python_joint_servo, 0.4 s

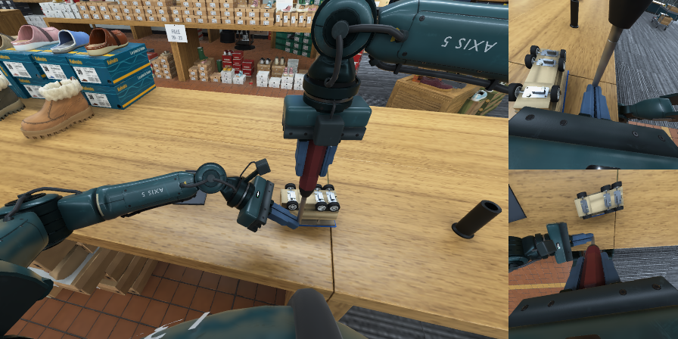R joints 109 18 -90 98 -72 94 70, 404 -17 266, -1 -1 -100, 18 -98 0, 29. L joints 49 43 -68 109 -79 43 -48, 404 -5 100, 0 -87 -49, -100 0 0, 2. Torso joints 338. Base. Head 13 42. Camera 111 18 513, 72 16 -67, 22 -98 0
right.servo_j([1.897, 0.322, -1.567, 1.713, -1.250, 1.633, 1.223])
right.gripper.move(0.029)
left.servo_j([0.853, 0.746, -1.182, 1.894, -1.379, 0.743, -0.845])
left.gripper.move(0.002)
torso.move(0.338)
base.move(0.000, 0.000, 0.000)
head.move(0.220, 0.734)

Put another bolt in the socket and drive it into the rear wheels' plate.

right.servo_j([1.899, 0.322, -1.566, 1.713, -1.250, 1.634, 1.224])
right.gripper.move(0.000)
left.servo_j([0.852, 0.751, -1.182, 1.897, -1.381, 0.741, -0.851])
left.gripper.move(0.010)
head.move(0.219, 0.734)
